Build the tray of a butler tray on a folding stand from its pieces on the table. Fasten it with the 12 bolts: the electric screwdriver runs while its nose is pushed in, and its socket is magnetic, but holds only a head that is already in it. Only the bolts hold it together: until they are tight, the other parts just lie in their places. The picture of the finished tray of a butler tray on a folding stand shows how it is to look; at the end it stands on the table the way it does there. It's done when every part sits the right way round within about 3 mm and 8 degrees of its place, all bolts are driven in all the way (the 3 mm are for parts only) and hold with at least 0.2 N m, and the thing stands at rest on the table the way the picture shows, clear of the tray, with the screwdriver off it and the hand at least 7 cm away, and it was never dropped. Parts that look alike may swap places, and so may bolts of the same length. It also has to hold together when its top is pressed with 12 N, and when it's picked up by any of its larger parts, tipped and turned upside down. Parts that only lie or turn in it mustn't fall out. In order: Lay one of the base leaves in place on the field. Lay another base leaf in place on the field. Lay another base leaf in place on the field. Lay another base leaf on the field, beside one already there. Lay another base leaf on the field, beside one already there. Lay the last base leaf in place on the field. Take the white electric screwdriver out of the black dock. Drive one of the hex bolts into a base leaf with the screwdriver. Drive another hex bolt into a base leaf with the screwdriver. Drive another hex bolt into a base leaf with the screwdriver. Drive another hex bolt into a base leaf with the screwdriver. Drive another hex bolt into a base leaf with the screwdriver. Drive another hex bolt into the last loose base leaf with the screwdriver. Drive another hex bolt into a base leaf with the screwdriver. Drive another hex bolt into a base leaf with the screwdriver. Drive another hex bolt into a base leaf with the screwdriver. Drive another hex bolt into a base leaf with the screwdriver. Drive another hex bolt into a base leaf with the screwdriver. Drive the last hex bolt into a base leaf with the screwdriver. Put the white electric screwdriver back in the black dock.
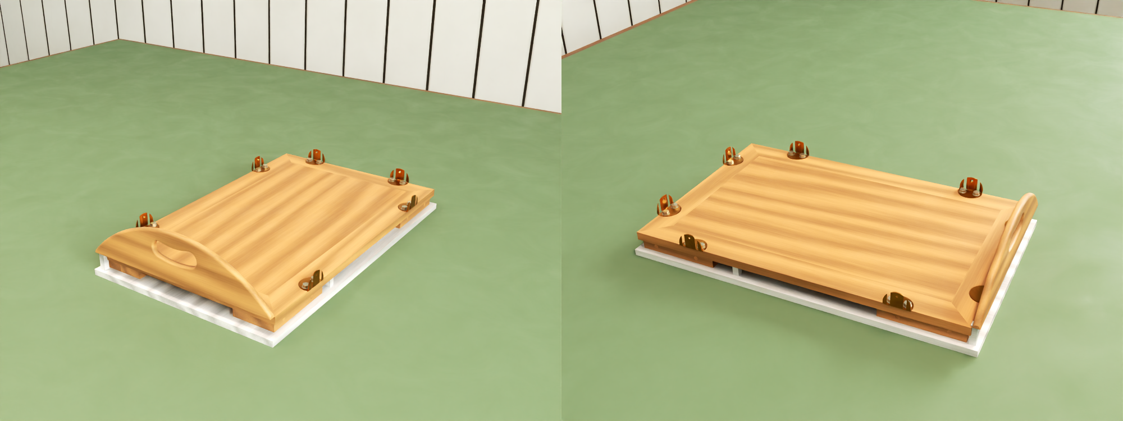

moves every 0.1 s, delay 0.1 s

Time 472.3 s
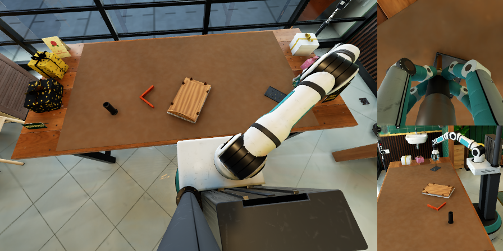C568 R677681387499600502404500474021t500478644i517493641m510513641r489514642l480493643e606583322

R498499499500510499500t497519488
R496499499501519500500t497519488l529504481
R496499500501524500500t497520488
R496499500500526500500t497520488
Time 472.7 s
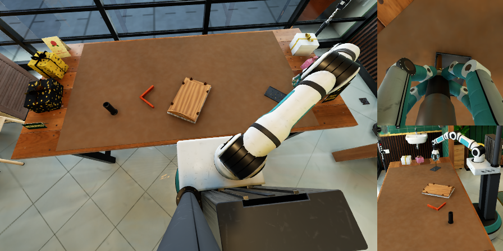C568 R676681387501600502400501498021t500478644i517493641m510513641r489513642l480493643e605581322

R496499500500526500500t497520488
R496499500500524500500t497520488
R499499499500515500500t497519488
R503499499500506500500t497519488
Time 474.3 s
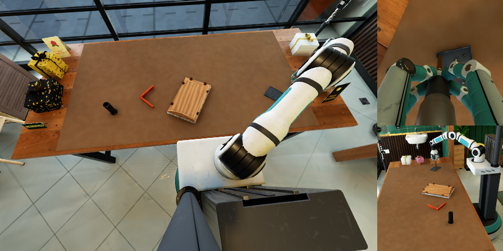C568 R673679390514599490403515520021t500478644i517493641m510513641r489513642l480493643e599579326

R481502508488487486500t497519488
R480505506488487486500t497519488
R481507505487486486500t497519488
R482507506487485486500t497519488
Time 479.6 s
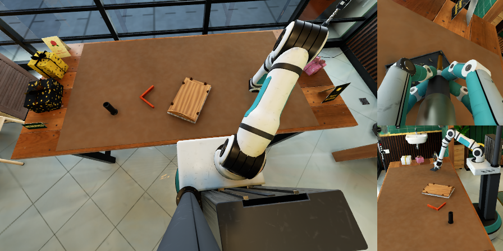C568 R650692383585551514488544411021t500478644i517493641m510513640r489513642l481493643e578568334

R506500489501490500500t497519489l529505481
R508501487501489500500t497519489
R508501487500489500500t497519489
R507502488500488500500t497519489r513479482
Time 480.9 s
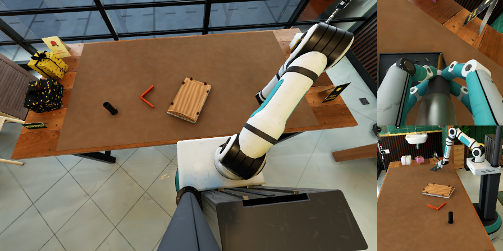C568 R655694377578551535511544411021t500478644i517493641m510513640r489514642l481493643e587566328

Rt497519489
Rt497519489
Rt497519489
Rt497519489
Rt497519489
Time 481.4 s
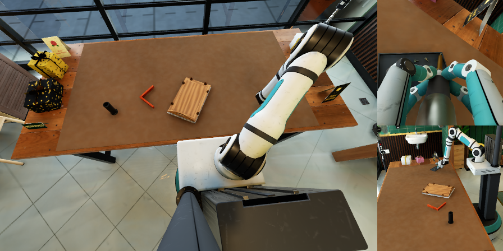C568 R655694377579551535512544411021t500478644i517493641m510513640r489514642l481493643e587566328

Rt497519489
Rt497519489
Rt497519489
R501500499t497519489
R502501500t497519489
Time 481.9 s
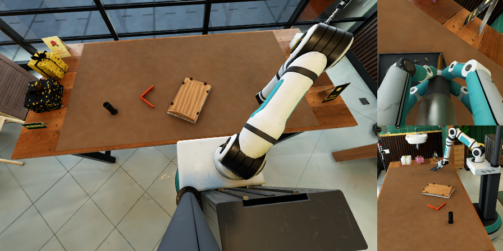C568 R655694377579551535512544411021t500478644i517493641m510513640r489514642l481493643e587566328

R503500501t497519489
Rt497519489m488485487
R502500501t497519489l528504481
R503500501503502502500t497519489
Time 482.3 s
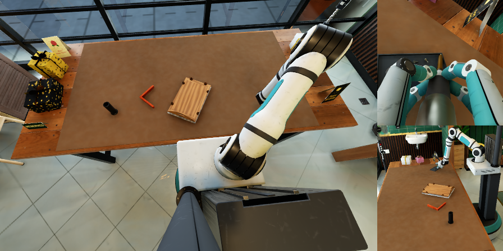C568 R656695378579550535512544411021t500478644i517493641m510513640r490514642l481493643e588567328

R502500500511507506500t497519489
R501500500517511508500t497519489
R501500500520513509500t497519489
R501500500521513510500t497519489
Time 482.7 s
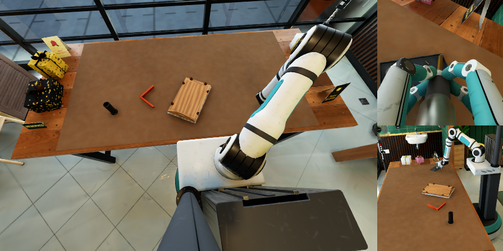C568 R656695378579549536495563423021t500478644i517493641m510513640r490514642l481493643e588568328

R501500500520513510500t497519489
R501500500520513509500t497519489
R501500500520513509500t497519489
R502500500520513510500t497519489
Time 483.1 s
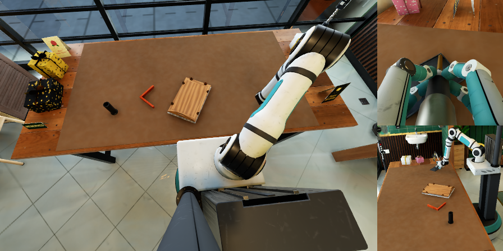C568 R656695378580549536476580445021t500478644i517493641m510513640r490514642l481493643e588568329

R502500500521513510500t497519489l528504482
R501500500521513509500t497519489
R502500500520513509500t497519489
R502499500517511508500t497519489
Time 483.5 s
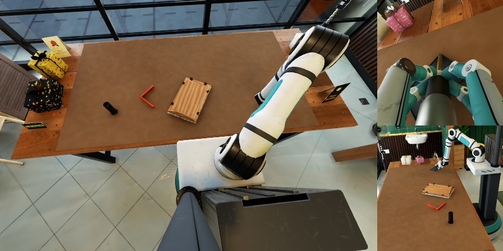C568 R656695378580548536458588477021t500478644i517493641m510513640r490514642l481493643e588569329

R502499499509507505500t497519489
R502498499t497519489
R503498499t497519489l527504482
R503497499t497519489l528504482
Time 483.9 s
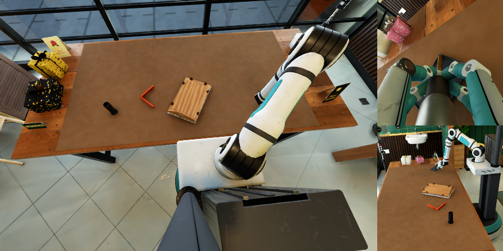C568 R656695378580548536452587491021t500478644i517494641m510513640r489514642l481493643e588568329

Rt497519489
R501497499t497518489
R499496498t497518489
R496496497t497518489
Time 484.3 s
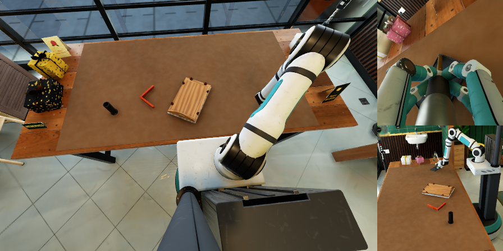C568 R656694378580549536451587491021t500478644i517494641m510513640r489514642l481493643e587567328

R493496497t497519489l528504481
R492496496t497519489
R492497496t497519489
R494497497t497518489
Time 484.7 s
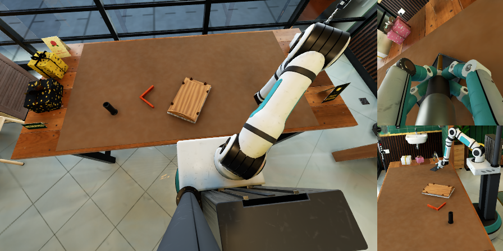C568 R653693377580548535452587491021t500478644i517494641m510513640r489514642l481493643e586566329

R497498498t497518489
Rt497519489
Rt497519489
R499498499t497519489r512478482
Rt497518489
Rt497518489
Rt497518489
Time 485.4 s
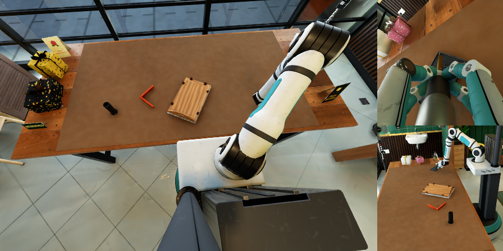C568 R652693376580548535452587491021t500478644i517494641m510513640r489514642l481493643e585566329

Rt497519489
Rt497519489
Rt497518489
Rt497518489
Rt497518489
Rt497518489
Rt497518489i478505485
Rt497518489
Rt497518489
Rt497518489
Rt497518489
Rt497518489
Rt497518489
Rt497518489
Rt497518489
Rt497518489
Rt497518489
Rt497518489
Rt497518489
Rt497518489
Rt497518489
Rt497518489
Rt497518489
Rt497518489
Rt497518489
Rt497518489
R499500501t497518489
R499501504t497518489
R499502504t497518489
R499503502t497518489
R499502500t497518489
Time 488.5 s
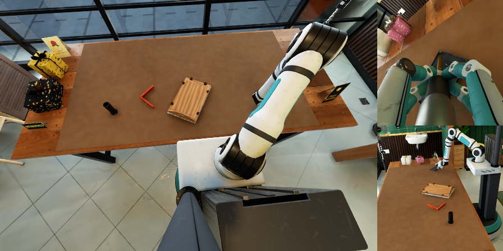C568 R652694378580548535451587491021t500478644i517494641m510513640r489514642l481493643e585567330

Rt497518489
Rt497518489r513478481
Rt497518489
Rt497518489
Rt497518489
Rt497518489
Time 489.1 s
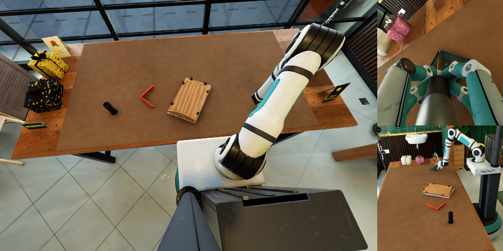C568 R652695378581548535452587491021t500478644i517493641m510513640r489514642l481493643e585568330

Rt497518489
Rt497518489
Rt497518489
Rt497518489
Rt497518489
Rt497518489
Rt497518489
Rt497518489
Rt497518489
Rt497518489
Rt497518489
Rt497518489
Rt497518489
Rt497518489
Rt497518489
Rt497518489
Rt497518489l528505481
Rt497518489
Rt497518489
Rt497518489
Rt497518489
Rt497518489
Rt497518489
R500499499499499500500t497518489
R501498498495496499500t497518489
R502497497491494497500t497518489
R502497496490493497500t497518489
R503497497490492497500t497518489m488484486
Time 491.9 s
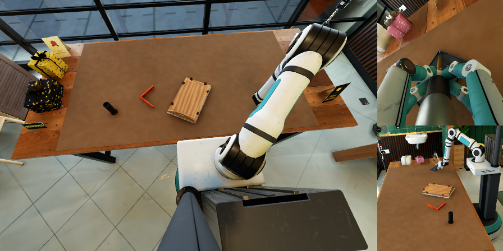C568 R653695377580548536456588480021t500478644i517494641m510513640r489514642l481493643e586567329

R503497497490492496500t497518489
R503497497490493496500t497518489
R502497497491493496500t497518489
R502497497492494497500t497518489
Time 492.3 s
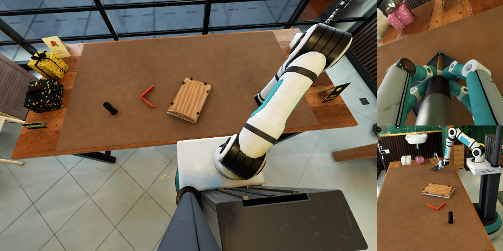C568 R654694377578549538464586463021t500478644i517494641m510513640r489514642l481493643e587566327

R502499498495497498500t497518489
R502500500t497518489
R501500500t497518489
Rt497518489
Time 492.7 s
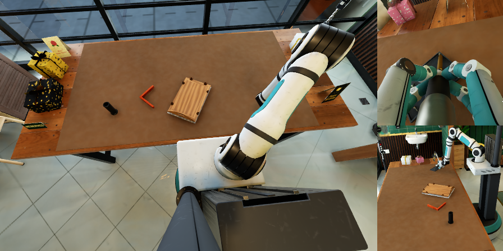C568 R655694376578550538468584456021t500478644i517494641m510513640r489514642l481493643e588566327

Rt497518489
Rt497518489
Rt497518489
Rt497518489
Rt497518489
Rt497518489
Rt497518489
Rt497518489
Rt497518489
Rt497518489
Rt497518489
Rt497518489
Rt498518489
R500499499t498518489
R501500500t498518489
R502500500t498518489
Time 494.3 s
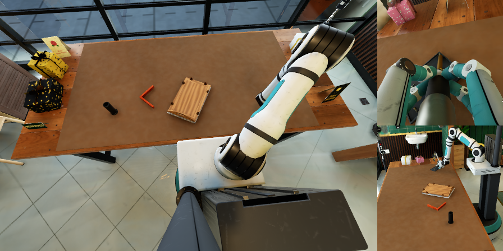C568 R656695377578549538468584456021t500478644i517493641m510513640r489514642l481493643e588567327

R502500500t498518489
R502500500t498518489
Rt498518489
R501500499497498500500t498518489
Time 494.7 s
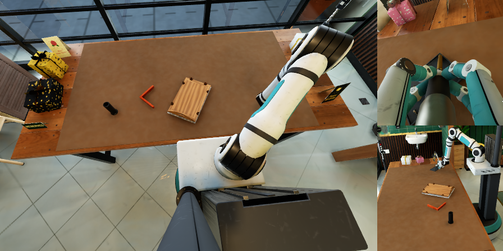C568 R656695377578549538469584456021t500478644i517493641m510513640r489513642l481493643e589567328

R501500499490493496500t498518489
R501500499483489493500t498518489
R500500499480488492500t498518489
R500499499479488492500t498518489
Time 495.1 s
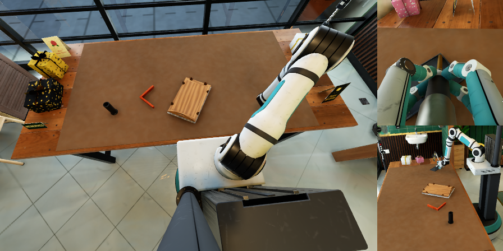C568 R657695377578549538487573433021t500478644i517493641m510513640r489513642l481493643e589567327

R500500499479488492500t498519489
R500500499480488493500t498519489
R500499499480488493500t498519489
R500499499479488493500t498518489
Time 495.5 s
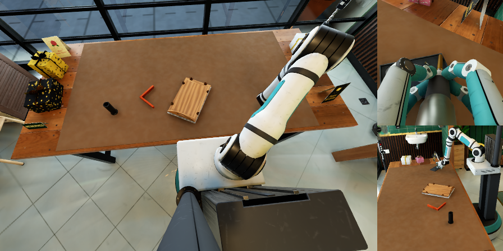C568 R657695377578550538507553415021t500478644i518493641m510513640r490513642l481493643e589567327

R500500499479488493500t498518489
R500500498479488493500t498519489
R500499498479487493500t498519489
R500499499482489494500t498519489
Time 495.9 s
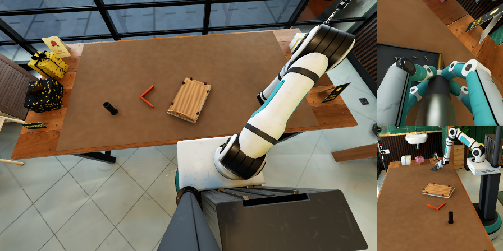C568 R657695377578551537529522407021t500478644i518493641m510512640r490513642l481493643e589566327

R500500499490494497500t498518489
R501499499t498518489
Rt498518489
R502498499t498518489
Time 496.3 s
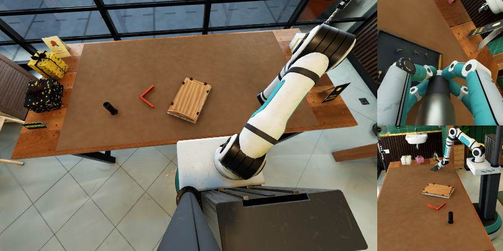C568 R657695377578551537535513407021t500478644i518493641m510512640r490513642l481493643e589566327

R502497500t498518489
R500496500t498518489
R498496498t498518490l528504482
R496496497t498518490
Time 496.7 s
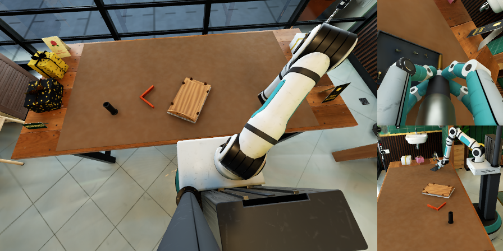C568 R657694377577552536535513407021t500478644i518493641m510513640r490513642l481493643e588565326

R493496496t498518489
R491496496t498518489
R492496496t498518489
R494496496t498518489
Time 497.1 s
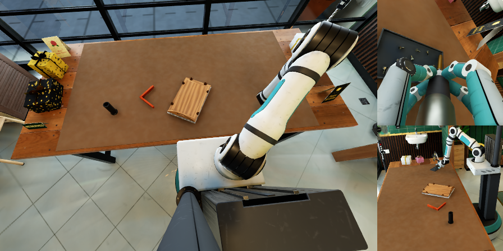C568 R654693376577552536535513407021t500478644i517493641m510513640r489513642l481493643e587564326

R496497497t498518489
Rt498518489
Rt498518489
Rt498518489
Rt498518489
Rt498518489
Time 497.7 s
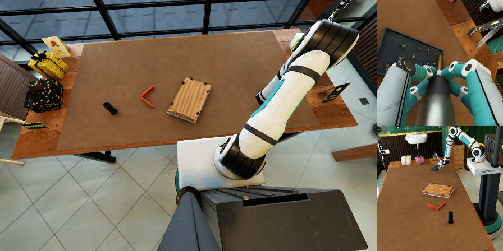C568 R653693375577552536535513407021t500478644i517493641m510513640r489513642l481493643e586563326

Rt498518489
Rt498518489
Rt498518490
Rt498518490
Rt498518490l528505481
Rt498518489
Rt498518489
Rt498518489
Rt498518489
Rt498518490
Rt498518490
Rt498518490
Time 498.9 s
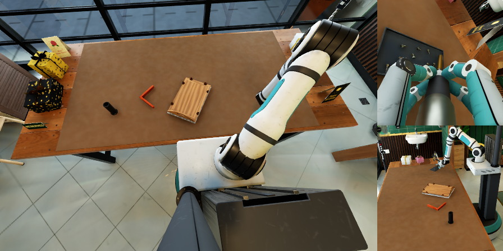C568 R653693375577552536535513407021t500478644i517493641m510513640r489513642l481493643e586563326

Rt498518490
Rt498518489
Rt498518489
Rt498518489l528504481
Rt498518490
Rt498518490
Rt498518490
Rt498518490
Rt498518489
Rt498518489
Rt498518489
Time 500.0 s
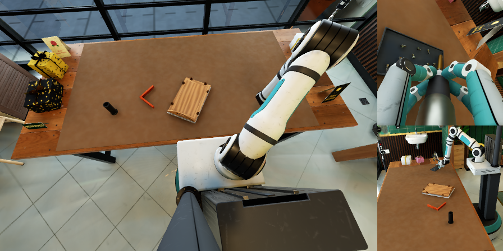C568 R653693375577552536535513407021t500478644i517493641m510513640r489513642l481493643e586563326

Rt498518490
Rt498518490
Rt498518490
Rt498518489
Rt498518489
Rt498518489
Rt498518490
Rt498518490
Rt498518490
Rt498518489
Rt498518489
Rt498518489
Rt498518490
Rt498518490
Rt498518490l528505481
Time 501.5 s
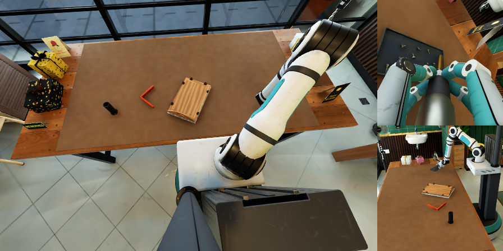C568 R653693375577552536535513407021t500478644i517493641m510513640r489513642l481493643e586563326

Rt498518489
Rt498518489
Rt498518489
R499495499t498518490
R499485498501500499500t498518490
R494476498504502500500t498518490
R482474501511508504500t498518490
R471475504518514508500t498518489
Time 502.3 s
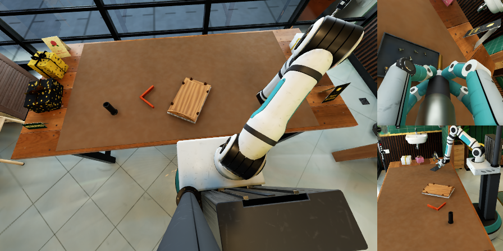C568 R651686375578551536532518407021t500478644i517493641m510513640r489513642l481493643e581557323

R464480506521519511500t498518489
R462484507523521512500t498518489
R461488507524521512500t498518490
R461492507524521512500t498518490
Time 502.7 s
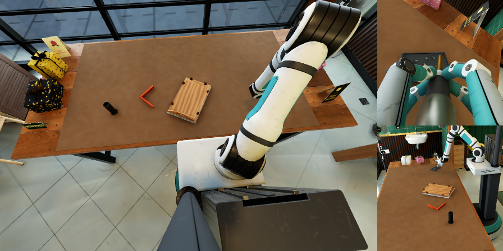C568 R634678378579553531496555416021t500478644i517493641m510513640r489513642l481493643e569550323

R461494508523521512500t498518490
R462495509523521512500t498518489
R463495510523522512500t498518489
R465495510523522512500t498518489
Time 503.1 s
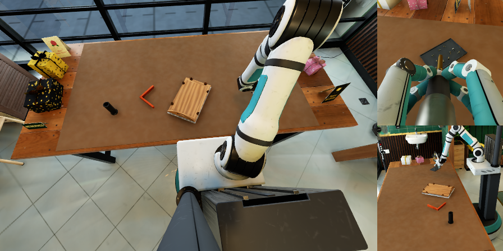C568 R619676381579556525466574442021t500478644i517493641m510513640r489513642l481493643e558548325

R466495509523522511500t498518490
R466495508523522511500t498518490
R466494507522522511500t498518490
R467495506522523512500t498518489
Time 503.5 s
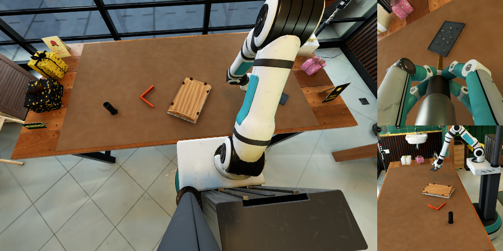C568 R604675385577561520441579487021t500478644i518493641m510513640r489513642l481493643e550547324

R469495505522523512500t498518489
R471495505521523511500t498518489
R473494505520524511500t498518489
R474493505520525512500t498518489
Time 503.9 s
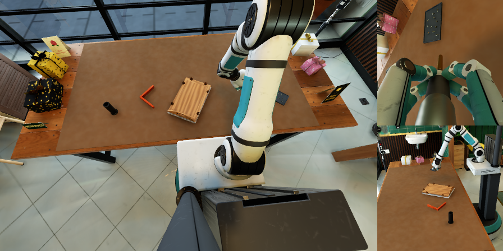C568 R590673388572568515432565534021t500478644i518493641m510513640r490513642l481493643e544545323

R474492504519525512500t498518489
R474492504519525512500t498518489
R476492504518526512500t498518489
R477492504517526512500t498518489
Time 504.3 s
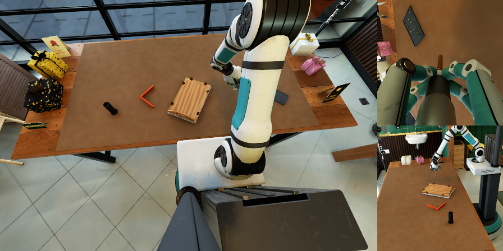C568 R577670390563577509448534578021t500478644i518493641m510513640r490513642l481493643e541543320

R478493504516526512500t498518489
R480493505516527512500t498518489
R481493504515528512500t498518489
R480493504514528512500t498518489
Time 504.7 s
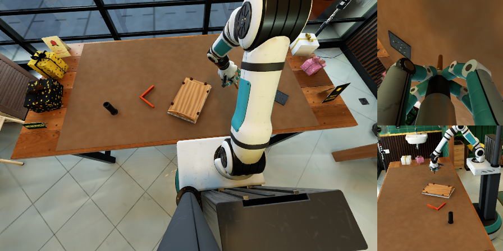C568 R568668392553584505477508597021t500478644i518493641m510513640r490513642l481493643e540542318

R479493503513529512500t498518490
R480494503512529512500t498518490
R481495503510529512500t498518490
R481495503509530512500t498518489
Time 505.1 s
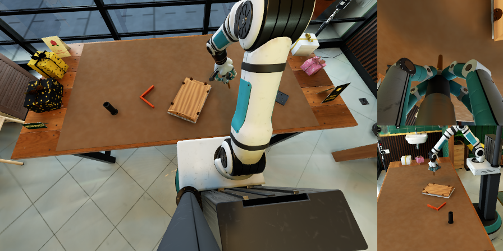C568 R558667394539592502521489597021t500478644i518493641m510513640r490513642l481493643e540541317

R482495502509530512500t498518489
R482496501508530512500t498518489
R482496502506531512500t498518490
R482497502505531512500t498518490
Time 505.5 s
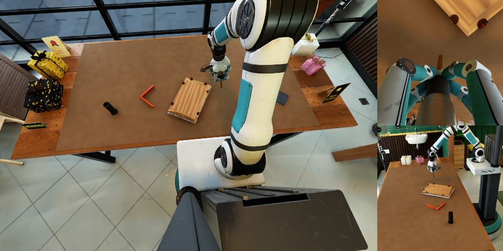C568 R549665395523597499565485575021t500478644i518493641m510513640r490513642l481493643e541540316

R483500502503531512500t498518490
R484502502502530512500t498518489
R486504502501526510500t498518489
R489505501500519508500t498518489
